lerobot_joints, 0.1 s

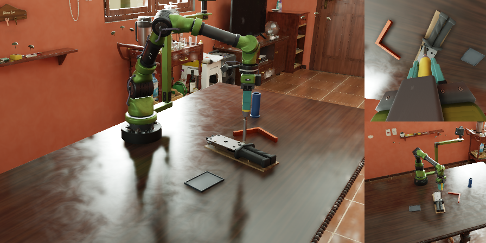R joints 23 28 51 91 -47 84 -18, 421 111 195, 2 0 -100, 43 -90 0, 31. Camera 1021 -1156 658, -54 76 -36, 82 58 1
{"j1.pos": 22.8, "j2.pos": 27.5, "j3.pos": 50.9, "j4.pos": 90.9, "j5.pos": -46.5, "j6.pos": 84.4, "j7.pos": -17.6, "grip.pos": 33}

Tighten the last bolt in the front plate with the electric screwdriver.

{"j1.pos": 22.8, "j2.pos": 27.9, "j3.pos": 50.6, "j4.pos": 91.5, "j5.pos": -46.5, "j6.pos": 83.4, "j7.pos": -17.2, "grip.pos": 22}
